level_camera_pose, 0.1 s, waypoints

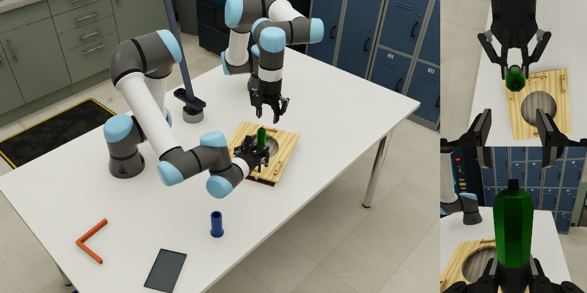R 111 965 1111, 51 19 84, 85 1 -53, 30. L 135 844 1143, -1 100 -2, -84 0 54, 54. Camera 1202, -2 65 76, 100 3 0
R528741528551519584585501447030 L534711536499600498416500554054

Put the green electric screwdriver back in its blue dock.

R523741523551519584585501448018 L543713550499600499416500554054
